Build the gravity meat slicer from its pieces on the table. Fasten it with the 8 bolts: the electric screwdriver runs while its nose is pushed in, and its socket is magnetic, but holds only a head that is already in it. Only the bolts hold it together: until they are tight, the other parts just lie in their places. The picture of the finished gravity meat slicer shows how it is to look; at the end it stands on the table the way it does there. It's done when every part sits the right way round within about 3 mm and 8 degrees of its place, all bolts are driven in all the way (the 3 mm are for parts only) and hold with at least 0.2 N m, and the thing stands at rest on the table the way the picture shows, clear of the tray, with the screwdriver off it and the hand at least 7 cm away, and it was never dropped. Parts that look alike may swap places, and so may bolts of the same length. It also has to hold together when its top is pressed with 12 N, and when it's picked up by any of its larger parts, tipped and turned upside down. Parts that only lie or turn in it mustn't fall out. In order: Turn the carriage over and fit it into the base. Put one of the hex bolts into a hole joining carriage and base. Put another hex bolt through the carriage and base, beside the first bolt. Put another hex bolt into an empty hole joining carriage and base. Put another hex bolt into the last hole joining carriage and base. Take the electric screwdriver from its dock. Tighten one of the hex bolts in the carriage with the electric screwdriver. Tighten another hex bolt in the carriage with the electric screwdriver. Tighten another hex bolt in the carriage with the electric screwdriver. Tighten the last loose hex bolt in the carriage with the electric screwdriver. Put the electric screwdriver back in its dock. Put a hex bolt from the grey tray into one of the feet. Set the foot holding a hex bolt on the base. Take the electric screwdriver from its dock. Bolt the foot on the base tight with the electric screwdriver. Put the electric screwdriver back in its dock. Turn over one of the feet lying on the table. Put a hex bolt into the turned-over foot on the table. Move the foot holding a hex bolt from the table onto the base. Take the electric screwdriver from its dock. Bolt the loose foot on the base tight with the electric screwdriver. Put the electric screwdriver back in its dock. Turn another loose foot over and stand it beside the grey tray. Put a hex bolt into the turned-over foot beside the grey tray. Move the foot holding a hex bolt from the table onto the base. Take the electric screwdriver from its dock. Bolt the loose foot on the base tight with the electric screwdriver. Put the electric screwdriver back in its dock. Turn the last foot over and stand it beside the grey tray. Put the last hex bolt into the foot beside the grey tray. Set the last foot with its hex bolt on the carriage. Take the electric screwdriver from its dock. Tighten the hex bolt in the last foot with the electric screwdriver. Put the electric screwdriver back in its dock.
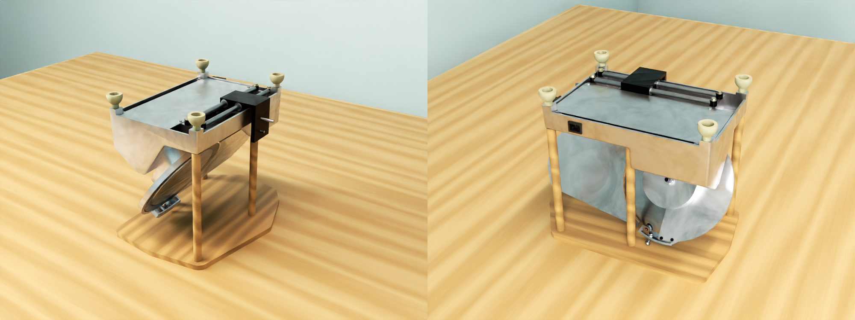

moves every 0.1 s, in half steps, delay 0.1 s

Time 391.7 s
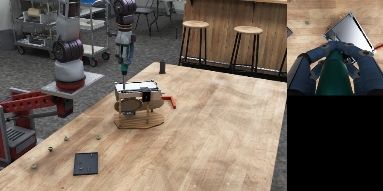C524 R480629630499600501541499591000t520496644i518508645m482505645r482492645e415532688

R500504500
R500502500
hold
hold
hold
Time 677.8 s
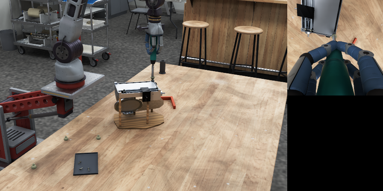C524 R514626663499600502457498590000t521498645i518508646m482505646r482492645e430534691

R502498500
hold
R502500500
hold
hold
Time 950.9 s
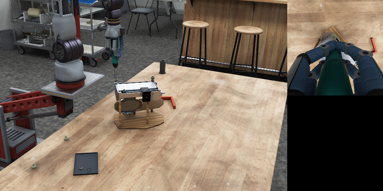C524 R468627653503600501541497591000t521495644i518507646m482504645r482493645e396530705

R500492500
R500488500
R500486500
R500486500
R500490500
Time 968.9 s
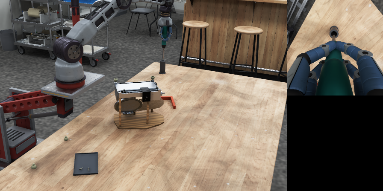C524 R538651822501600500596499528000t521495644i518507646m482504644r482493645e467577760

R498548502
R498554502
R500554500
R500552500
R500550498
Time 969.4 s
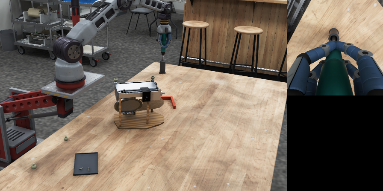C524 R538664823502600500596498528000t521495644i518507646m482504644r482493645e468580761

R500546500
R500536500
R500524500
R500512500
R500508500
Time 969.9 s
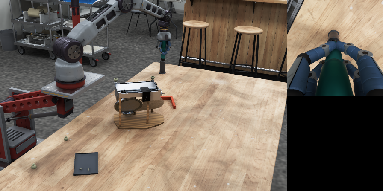C524 R538674822502600500596498528000t521495644i518507646m482504644r482493645e469583763

hold
R500502500
R500500500
hold
hold
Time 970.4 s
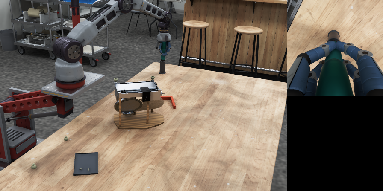C524 R538675822502600500596498528000t521495644i518507646m482504644r482493645e469583763

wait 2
R500500500t498515491i500470480m500473482r500531480
Rt499500498i500488492m500491493r500513492
Rt499477503i500518501m500521502r500482501
Rt499469503i500535501m500532502r500465501
Rt498467503i500538501m500539502r500462501
Rt498475500i500528500m500529501r500469500
Rt499489500i500511500m500514500r500488500
Rm500504500r500498500
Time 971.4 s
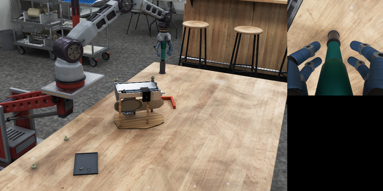C524 R538675822502600500596498528069t519458646i518543646m482542647r482456646e469583763

R500502500t500501500i500499500
Rt500501500r500502500
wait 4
Rt500497501i500503501m500502501r500498501
Rt500489502i500511502m500511502r500489502
Rt500479502i500522502m500522502r500478502
Rt500477501i500526500m500524500r500476500
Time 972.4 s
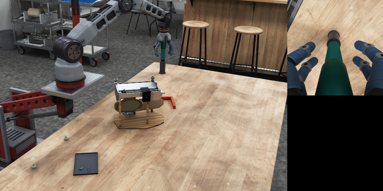C524 R538675822502600500596498528083t518450648i518549648m482549648r482451648e469583763

Rt500482499i500521498m500521498r500480498
Rt500489498
Rt500493498
Rr500498499
Rt500499500
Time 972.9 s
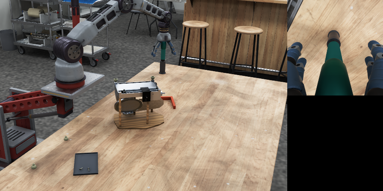C524 R538675822502600500596498528126t519426647i518574647m482574647r482427647e469583763

Rt500501500
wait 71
R500496500
R500488500
R500472500
R500454500
R500434500
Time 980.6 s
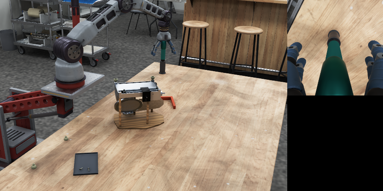C524 R538672822502600500596498528126t519426647i518574647m482574647r482426646e468581762

R502418500
R504412494500502500500
R505418486m500499500r500501500
R512434471500502500500t500504500i500496500m500496500r500504500
R520448455500504500500t500507500i500493500m500493500r500508500
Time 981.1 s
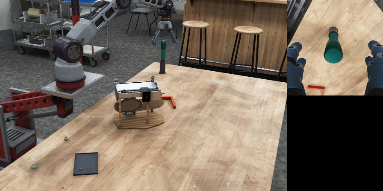C524 R538654821503600500596497527126t519426647i518574647m482574647r482427646e466576759

R529468434500506502500t500510500i500490500m500491500r500510500
R535484418500508502500t500510500i500490500m500490500r500510500
R542494405502508500500t500509500i500489500m500490500r500510500
R540498401502508500500t500507500i500489500m500490500r500511500
R540498397500510500500t500505500i500489500m500490500r500512500
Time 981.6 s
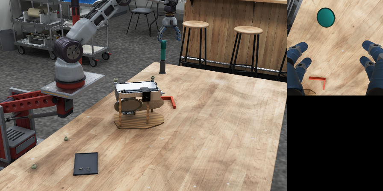C524 R546646804502600501598498522105t518439647i518561647m482561647r482440647e468570749

R538500399500510500500t500505500i500489500m500490500r500512500
R534498396500510500500t500506500i500489499m500490500r500511497
R532500396500508500500t500507499i500489494m500490496r500511492
R526500394500508500500t500508499i500489489m500490492r500511488
R518502393500508500500t500509498i500489486m500489488r500511487
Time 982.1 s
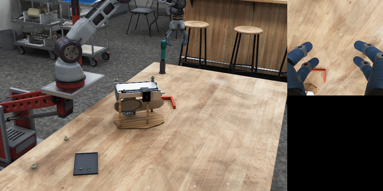C524 R555645778502600502599498514079t518449647i518543646m482546647r482458644e471564736

R515500391500510500500t500509495i500490489m500490487r500510491
R513500389500510500500t500509491i500490493m500490490r500510495
R511500389500508500500t500509488i500491497m500490495r500508498
R507500392500508500500t500509489i500497499m500491498r500503499
R504500394500508502500t500510493i500497500m500496500r500503500
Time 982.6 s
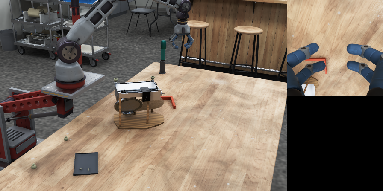C524 R560646748502600502600498506045t518465636i518526630m482528631r482475631e470558720

R505498392500510500500t500508497i500498500m500497500
R503500390500510500500t500507499
R497500391500510500500t500496503i500499500r500501500
R491500391502508500500t500503500i500499500
R485500390502508500500
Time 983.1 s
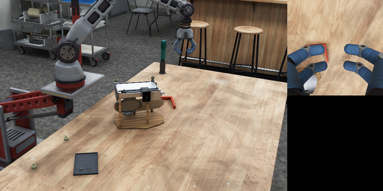C524 R560646723502600503600498498034t518474631i518524630m482524631r482477631e469556710

R481500390500508500500
R476500392500510502500
R472500391500510500500
R471502389500508500500
R466500393500508500500
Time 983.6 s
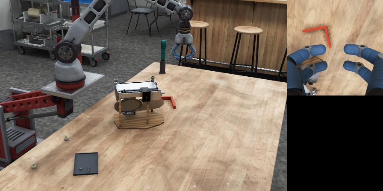C524 R554646693502600504599498490030t518477631i518523630m482523631r482477631e464551695

R464504397500510502500
R458502400500510500500
R454500400500508500500
R450498402500508500500
R445496405500508502500
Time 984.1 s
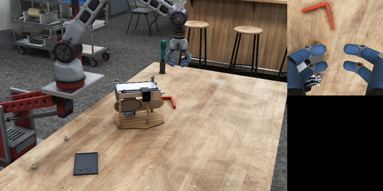C524 R544646666502600505598499482030t518477631i518523630m482523631r482477631e457548685

R441494409500510500500
R437498411500510500500
R433500412500510500500
R433502414500508502500
R430504418500508502500
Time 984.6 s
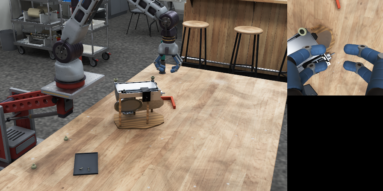C524 R529646643503600506597499474030t518477631i518523630m482523631r482477631e448545677

R430502420500508500500
R424502424500510500500
R420500423500510500500
R415498427500508500500
R413498429500508500500
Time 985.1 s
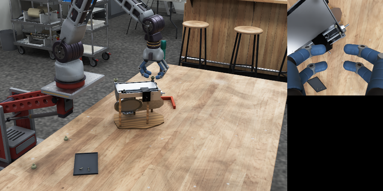C524 R510646623504600506594499467030t518477631i518523630m482523631r482477631e439542671

R413500435502508502500
R411500439500510502500
R408502445500510502500
R406504450500510500500
R407512457502508500500
